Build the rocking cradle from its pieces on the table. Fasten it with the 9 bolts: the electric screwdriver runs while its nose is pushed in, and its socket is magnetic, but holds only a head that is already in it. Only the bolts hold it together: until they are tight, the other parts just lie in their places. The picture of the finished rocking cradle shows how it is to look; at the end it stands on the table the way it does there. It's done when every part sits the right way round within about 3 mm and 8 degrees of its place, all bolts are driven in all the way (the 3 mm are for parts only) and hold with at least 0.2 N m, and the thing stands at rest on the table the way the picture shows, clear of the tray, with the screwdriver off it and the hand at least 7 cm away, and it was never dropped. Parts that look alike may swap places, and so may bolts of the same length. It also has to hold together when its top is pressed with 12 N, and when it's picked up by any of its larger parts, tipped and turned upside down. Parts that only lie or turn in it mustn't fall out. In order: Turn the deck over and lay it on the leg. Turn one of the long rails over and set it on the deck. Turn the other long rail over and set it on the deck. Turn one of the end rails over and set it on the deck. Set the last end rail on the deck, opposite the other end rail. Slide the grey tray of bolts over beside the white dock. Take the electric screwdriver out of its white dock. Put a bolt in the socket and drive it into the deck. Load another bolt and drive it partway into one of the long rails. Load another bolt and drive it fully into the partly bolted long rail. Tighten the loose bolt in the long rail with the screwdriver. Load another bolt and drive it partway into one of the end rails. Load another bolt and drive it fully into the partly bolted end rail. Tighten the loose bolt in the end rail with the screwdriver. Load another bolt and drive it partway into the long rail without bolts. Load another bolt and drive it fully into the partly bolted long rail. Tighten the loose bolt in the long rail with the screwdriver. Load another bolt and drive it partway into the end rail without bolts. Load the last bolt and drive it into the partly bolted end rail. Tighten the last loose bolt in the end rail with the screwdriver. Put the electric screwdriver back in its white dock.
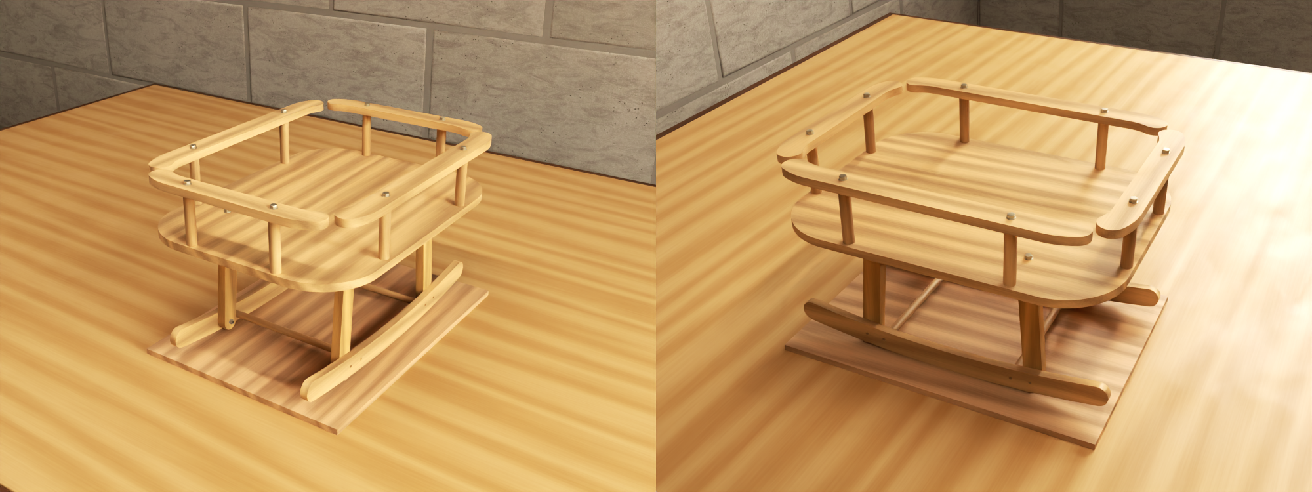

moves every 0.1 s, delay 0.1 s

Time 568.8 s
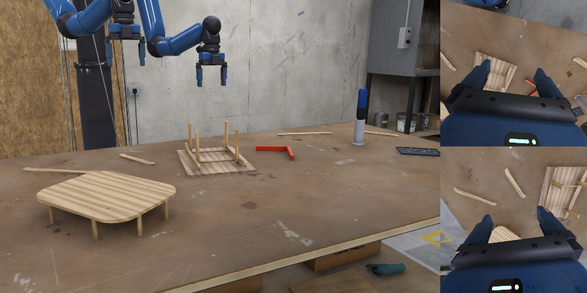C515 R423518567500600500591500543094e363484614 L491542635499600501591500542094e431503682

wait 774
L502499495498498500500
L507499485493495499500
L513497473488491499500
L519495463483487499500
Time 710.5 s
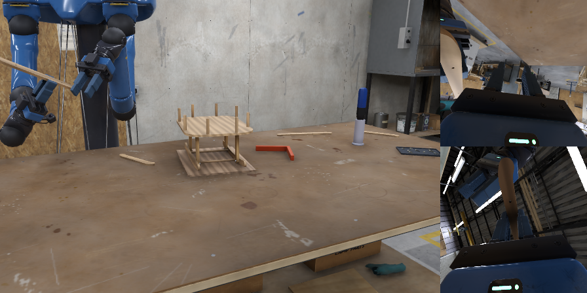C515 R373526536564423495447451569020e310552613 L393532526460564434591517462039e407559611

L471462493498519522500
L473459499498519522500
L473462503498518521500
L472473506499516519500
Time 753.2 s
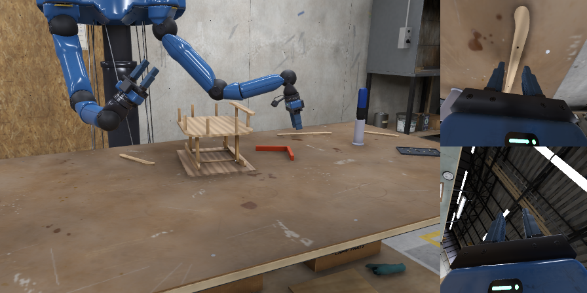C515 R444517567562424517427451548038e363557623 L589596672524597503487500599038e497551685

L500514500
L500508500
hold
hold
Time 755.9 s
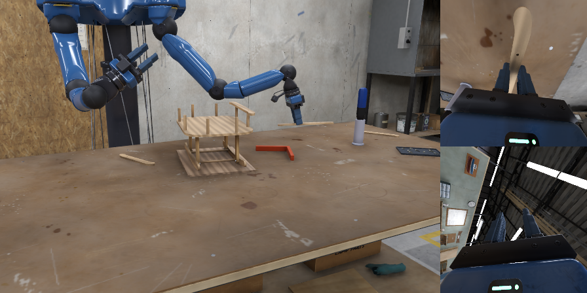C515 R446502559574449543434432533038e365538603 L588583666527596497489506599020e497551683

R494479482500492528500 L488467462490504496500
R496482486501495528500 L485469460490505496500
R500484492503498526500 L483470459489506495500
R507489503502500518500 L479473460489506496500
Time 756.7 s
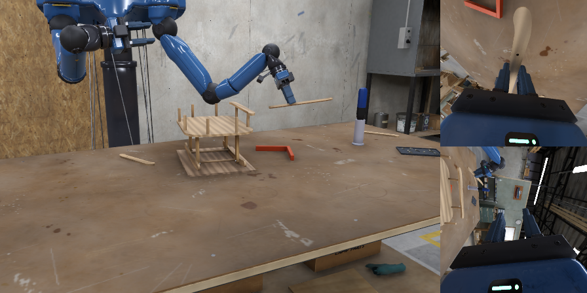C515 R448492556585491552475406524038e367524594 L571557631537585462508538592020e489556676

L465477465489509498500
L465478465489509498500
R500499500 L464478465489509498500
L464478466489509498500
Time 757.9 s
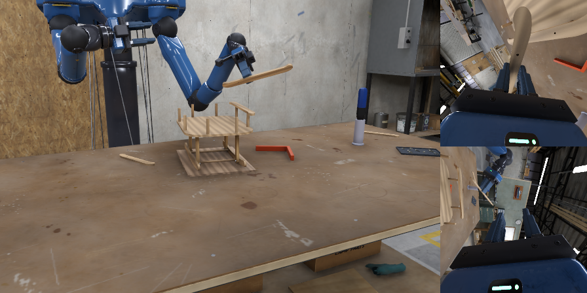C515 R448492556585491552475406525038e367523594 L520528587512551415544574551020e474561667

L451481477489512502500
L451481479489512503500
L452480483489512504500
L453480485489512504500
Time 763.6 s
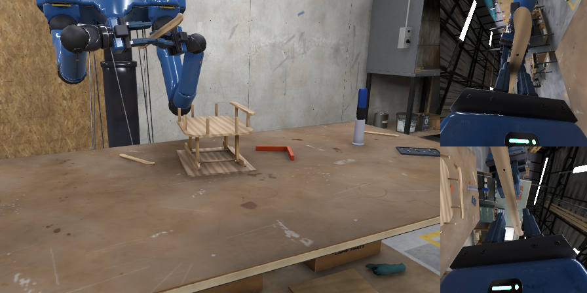C515 R448492556585491552475406525038e367524594 L446495567447492416524594476020e456565659

R507499507
R507499507
R507500507
R506500506
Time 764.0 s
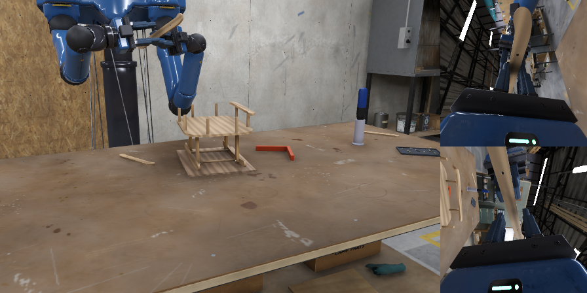C515 R451492559585491553475406524038e368525596 L446495567447492416524594476020e456565659

R504499505
R502500504
R501500502
hold
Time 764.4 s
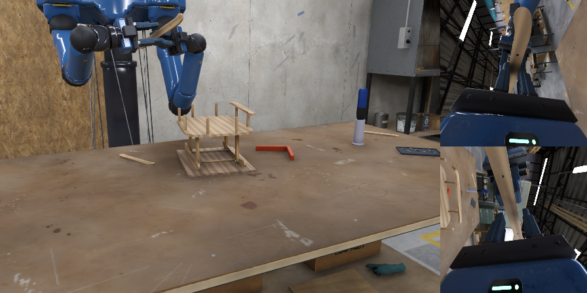C515 R452492560585491553475406523038e369526596 L446495567447492416524594476020e456565659

R500499500500500500462
hold
hold
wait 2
R500499501
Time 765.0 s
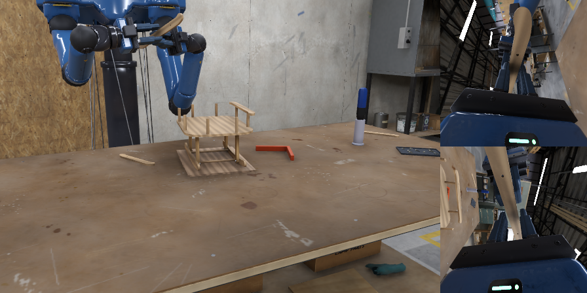C515 R452492560585491552475406523021e369526596 L446495567447492416524594476020e456565659

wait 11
L500500500500500500518
hold
hold
R500499501500500500500
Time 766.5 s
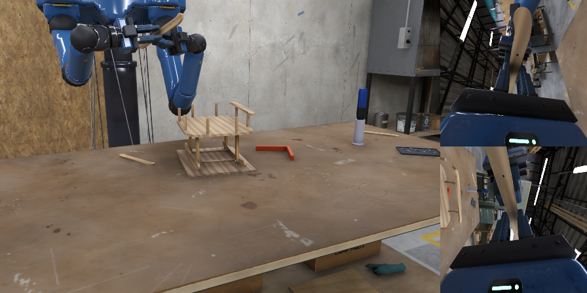C515 R453492560585491552475406524020e369526596 L446495568447491416524594475021e456565659

R500500500
hold
R497500498 L503499503
R492500493 L509499509
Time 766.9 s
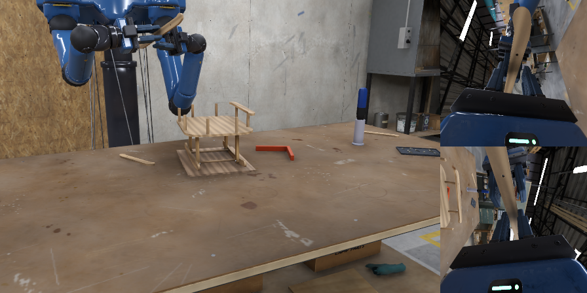C515 R452492560585491552475406524020e369526596 L446495568447492416524594475038e456565659

R495506491499500504500 L516500512500499500500
R506519495498500512500 L523503510501497499500
R517532501496501519500 L531509504503494498500
R523540507495502524500 L539515497506489497500
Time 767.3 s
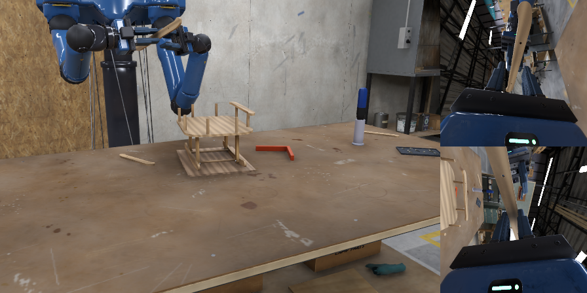C515 R453498558585503552487404526020e370522595 L455496572450493414526594478038e460565662

R525543511494502527500 L545519493507486496500
R524543511493503527500 L548521493508484496500
R522541509492504527500 L550522494508483496500
R518537507492505527500 L550522495509484496500
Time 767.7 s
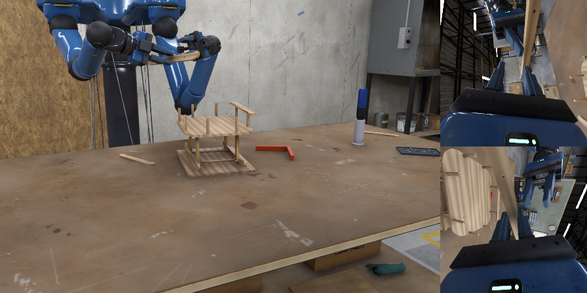C515 R464517562578541547526410535020e379520599 L475505569470506405534594495038e463565664

R514534505491507526500 L550523497509484496500
R512532504490508525500 L550523500509483496500
R509528503489509525500 L550523503509483496500
R504524502488510524500 L551523505509483496500
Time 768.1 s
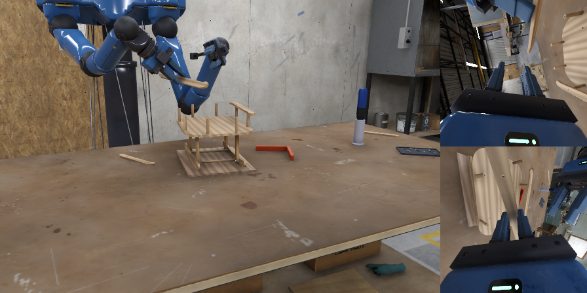C515 R470532564559574531562433541020e388516604 L498516569494520402538591517038e466564665

R501521501487511523500 L552523508510483496500
R499517499486511522500 L551522512510484496500
R498514499485512521500 L550521515510484496500
R497511499484513519500 L548521519511483496500
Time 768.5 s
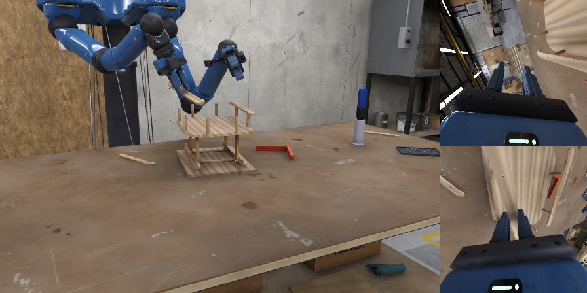C515 R470541564533594506586468539020e397515612 L521526574520534408536585539038e470563666

R497511500484513517500 L546521522511483496500
R496515500486511514500 L546519525510483496500
R496519500490508510500 L545518527511484497500
R497519500495504505500 L544518529511484497500
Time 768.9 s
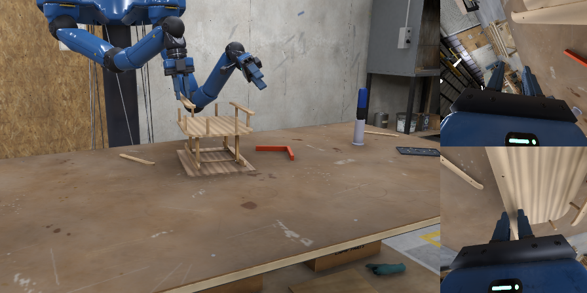C515 R469547564509598480596497526020e402516620 L542535584543546423528575560038e472563667

R499514500498501501500 L540517531511484496500
L535514534511484497500
R500501501 L528510532510486497500
L520507525507490498500
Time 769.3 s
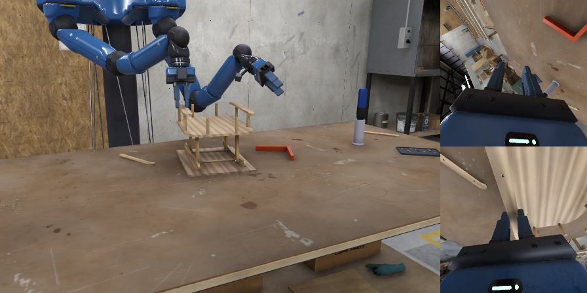C515 R468552564506597477597500524020e402518621 L559542599561555444515562577038e475562668

L512506516505494499500
L505503506502497499500
L500500501
hold
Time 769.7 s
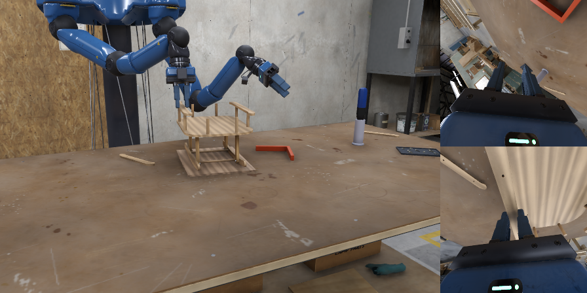C515 R468552565506597477597500524020e402519621 L563544605566557452509557581038e475562669

hold
hold
hold
hold
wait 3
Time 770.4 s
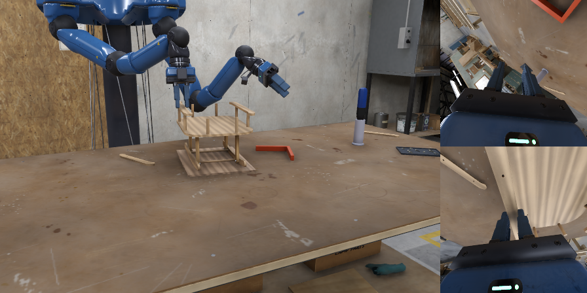C515 R468552564506597477597500524020e402519621 L563544605567557452509557581038e475562669

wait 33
R500500501
R500501501
R499502500
R499503500
R499503500
hold
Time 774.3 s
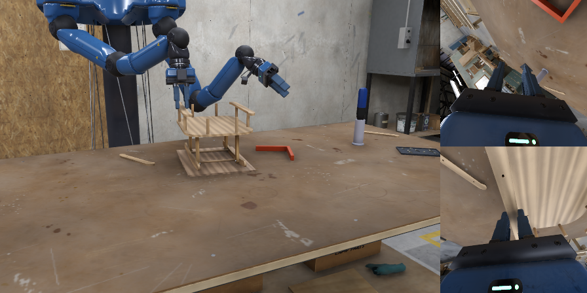C515 R468553565506597477597500524020e402519621 L563544605567557452509557581038e475562669

R499501500
R499501500
R500501500
R500501501
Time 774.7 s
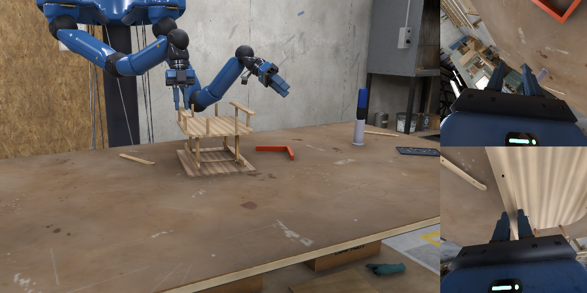C515 R468554565506597477597500524020e402520621 L563544605567557452509557581038e475562669

hold
R499501501
R499501501500500500500
hold
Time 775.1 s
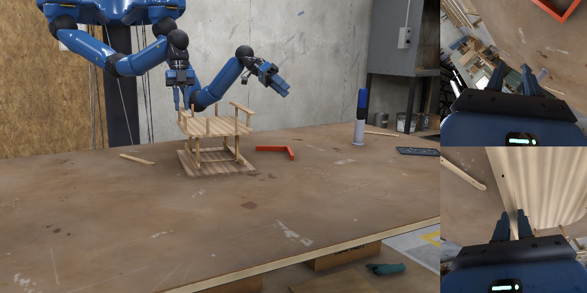C515 R468554565506597477597500524020e401521622 L563544605567557452509557581038e475562669

R500501500
hold
hold
hold
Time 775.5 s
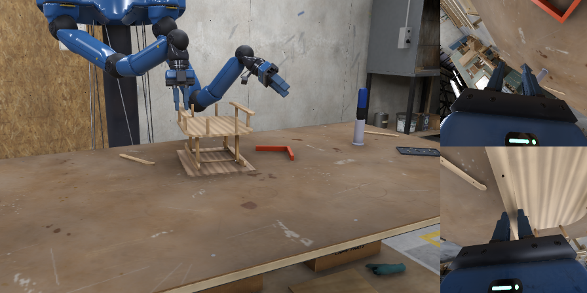C515 R468554565506597477597500524020e401520622 L563544605567557452509557581038e475562669

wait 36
R500500500
R500499500
hold
hold
hold
hold
R500500500
R501500500
R501500500
hold
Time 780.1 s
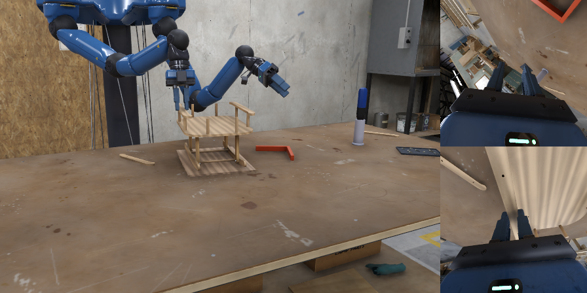C515 R468554565506597477597500524020e402520622 L563544605567557452509557581038e475562669

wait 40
R499499500
R499498500
hold
R500499500
R500500500
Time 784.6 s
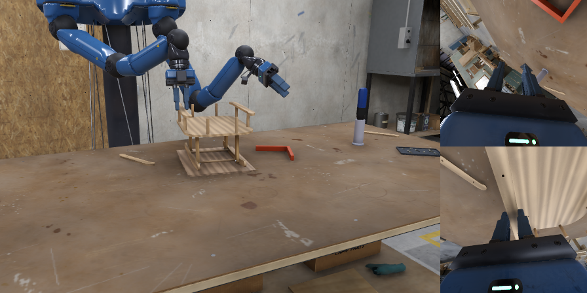C515 R468554565506597477597500524020e402520622 L563544605567557452509557581038e475562669

hold
R499501500
hold
hold
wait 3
